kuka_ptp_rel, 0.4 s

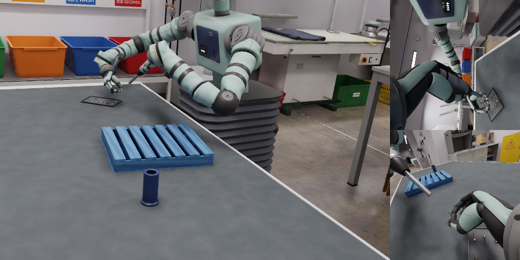R joints 47 56 -47 98 131 -55 18, 462 -96 69, -53 62 -58, 79 61 -6, 0, tips 15 34 90, 16 44 91, 5 37 57. L joints 45 43 -26 122 125 -71 -60, 401 17 199, 30 -67 -68, 63 67 -38, 26, tips 12 -17 104, 19 -56 105, 5 -56 105. Torso joints 185. Base. Camera 1025 1567 567, -46 -82 -35, -88 46 9

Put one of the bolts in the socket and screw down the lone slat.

R: PTP_REL {A1 -0.09, A2 0.09, A3 -0.09, A4 0.32, A5 -0.40, A6 0.69, A7 0.67}
L: PTP_REL {A1 1.60, A2 -0.37, A3 -2.08, A4 2.53, A5 -2.67, A6 -4.95, A7 -6.92}
L: GRIP(10.9)
L: SET_middle({middle_x 0.9, middle_y -0.3, middle_z 0.8})
